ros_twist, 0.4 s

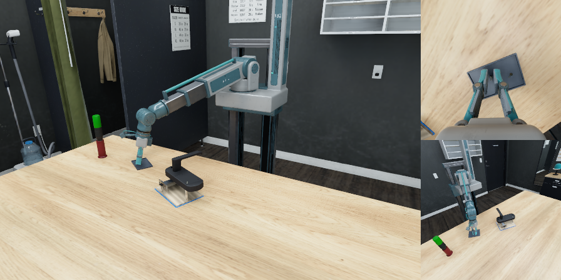R 687 -246 787, 16 -18 -97, -75 -66 0, 11. Base. Camera 1584 741 1378, -79 -50 -35, -53 85 -2

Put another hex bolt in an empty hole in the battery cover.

twist: {linear: {x: 0.000, y: 0.001, z: -0.008}, angular: {x: 0.00, y: 0.00, z: 0.00}}
gripper: {position: 0.011}
cmd_vel: {linear: {x: 0.000, y: 0.000}, angular: {z: 0.000}}
